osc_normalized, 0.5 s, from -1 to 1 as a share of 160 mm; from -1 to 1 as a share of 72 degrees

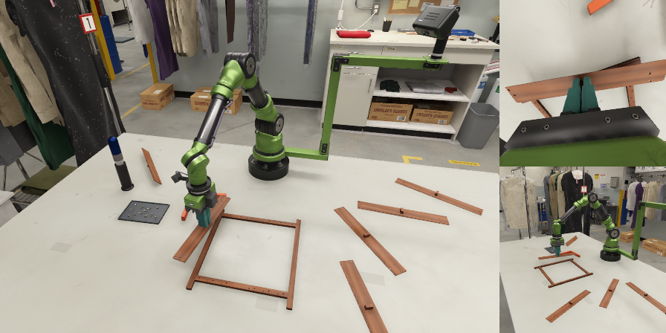R 411 -121 66, 0 0 -100, -99 15 0, 7. Camera 987 174 691, -80 -21 -56, -24 97 -2

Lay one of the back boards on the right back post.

[0.079, 0.184, -0.129, -0.002, 0.000, 0.124, 1.00]
